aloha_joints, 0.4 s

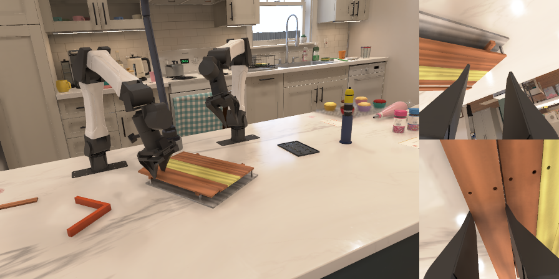R joints 25 9 110 49 79 0, 327 -140 50, 10 25 -96, -45 88 18, 34. L joints 48 -20 119 54 111 -1, 271 156 147, 55 -8 -83, 60 73 33, 41. Camera 1169 -317 412, -88 38 -30, 41 91 -7
[0.838, -0.345, 2.073, 0.944, 1.931, -0.026, 0.55, 0.436, 0.164, 1.928, 0.852, 1.384, 0.003, 0.46]

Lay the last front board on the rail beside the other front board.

[0.838, -0.345, 2.074, 0.944, 1.931, -0.026, 0.55, 0.437, 0.165, 1.934, 0.842, 1.386, 0.003, 0.66]
